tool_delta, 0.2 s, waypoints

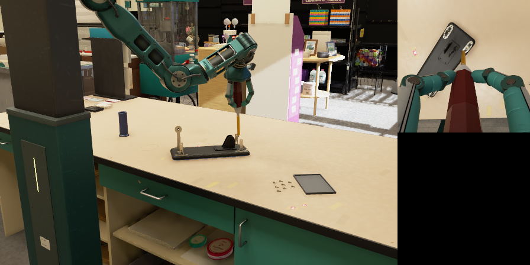R 143 323 1474, 3 99 14, 28 13 -95, 24, tips 0 -21 151, 18 11 151, -16 9 151. Base. Camera 543, 0 28 96, 100 1 0

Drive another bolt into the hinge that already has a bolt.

R504478514487493503485t499526486i484476487m520478484 B500500500
